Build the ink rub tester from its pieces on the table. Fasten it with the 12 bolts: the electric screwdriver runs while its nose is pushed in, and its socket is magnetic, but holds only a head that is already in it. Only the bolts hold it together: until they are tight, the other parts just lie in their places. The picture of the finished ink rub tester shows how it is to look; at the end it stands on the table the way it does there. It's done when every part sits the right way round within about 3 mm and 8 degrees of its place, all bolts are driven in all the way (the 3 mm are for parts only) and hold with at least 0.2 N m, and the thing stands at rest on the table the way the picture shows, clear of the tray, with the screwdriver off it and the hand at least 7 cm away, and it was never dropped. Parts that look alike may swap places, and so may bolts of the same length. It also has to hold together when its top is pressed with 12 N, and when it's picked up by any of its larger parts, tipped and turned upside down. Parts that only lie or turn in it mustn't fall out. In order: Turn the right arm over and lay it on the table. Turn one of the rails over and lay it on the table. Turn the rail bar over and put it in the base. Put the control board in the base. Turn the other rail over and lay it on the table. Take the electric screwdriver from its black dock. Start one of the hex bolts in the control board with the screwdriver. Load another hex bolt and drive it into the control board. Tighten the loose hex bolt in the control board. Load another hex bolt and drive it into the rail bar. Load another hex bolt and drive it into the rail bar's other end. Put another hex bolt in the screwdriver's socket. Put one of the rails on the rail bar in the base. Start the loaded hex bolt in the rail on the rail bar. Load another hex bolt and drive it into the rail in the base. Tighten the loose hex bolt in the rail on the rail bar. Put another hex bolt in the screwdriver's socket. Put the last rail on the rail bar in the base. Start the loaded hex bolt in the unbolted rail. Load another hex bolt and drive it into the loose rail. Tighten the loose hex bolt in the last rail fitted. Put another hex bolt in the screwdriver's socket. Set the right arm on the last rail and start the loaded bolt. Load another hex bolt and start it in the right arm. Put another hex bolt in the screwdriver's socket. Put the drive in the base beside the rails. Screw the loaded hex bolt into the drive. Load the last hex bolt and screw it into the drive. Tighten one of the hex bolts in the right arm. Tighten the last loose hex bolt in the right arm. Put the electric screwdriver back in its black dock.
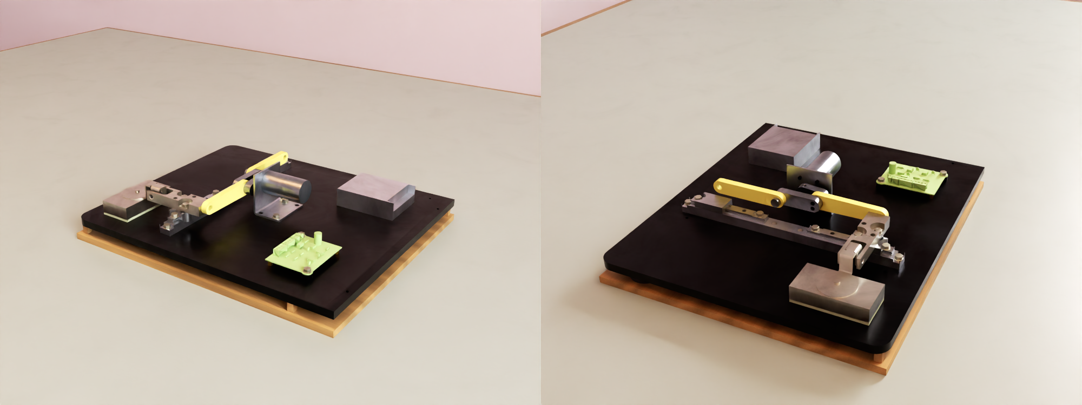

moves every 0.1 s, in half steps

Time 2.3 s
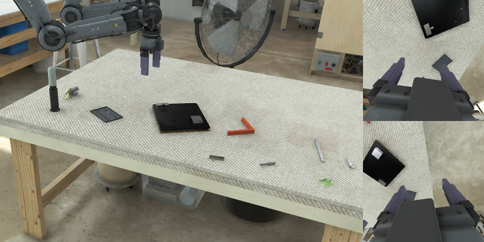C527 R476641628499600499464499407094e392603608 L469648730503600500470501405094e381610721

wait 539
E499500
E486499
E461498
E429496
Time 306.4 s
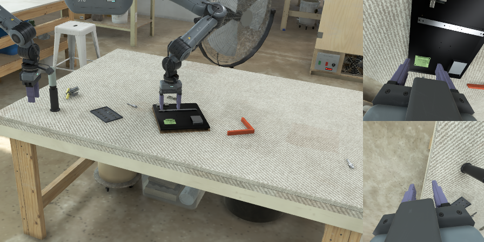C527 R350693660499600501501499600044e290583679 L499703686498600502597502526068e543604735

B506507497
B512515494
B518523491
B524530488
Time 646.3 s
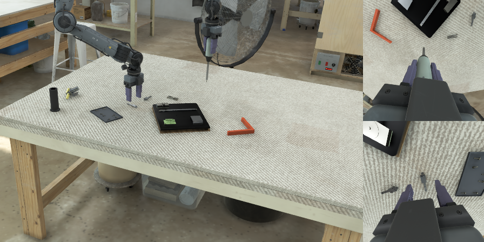C527 R448718730499600500437499423063e374617714 L539650741499600497430502571035e552542801

hold
R501500499500500500497
hold
hold
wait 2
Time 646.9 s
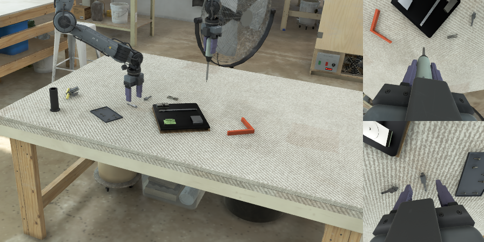C527 R448718730499600500437499423061e374617714 L539650741499600497430502571035e552542801

hold
hold
hold
hold
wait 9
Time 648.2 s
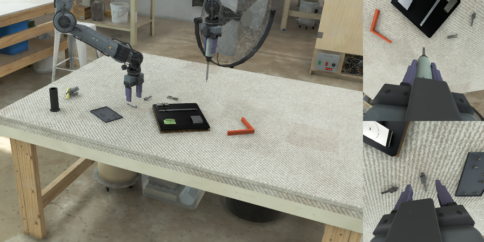C527 R448718730499600500437499423061e374617714 L539650741499600497430502571035e552542801

hold
hold
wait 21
R500500500500500500490
R500504500
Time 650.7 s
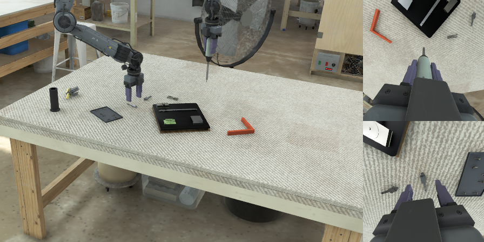C527 R448718730499600500437499423061e374617714 L539650741499600497430502571035e552542801

R501512499499500499469
R504526498
R507536498499500501476
R507532498
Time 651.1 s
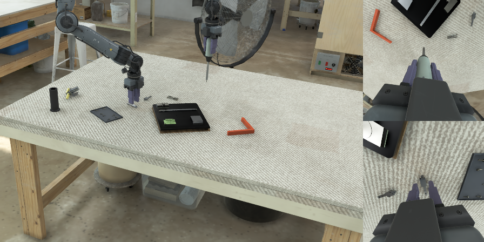C527 R449723730499600499436498423025e377617714 L539650741499600497430502571035e552542801

R503522500
R500516500
R501510499
R503508500
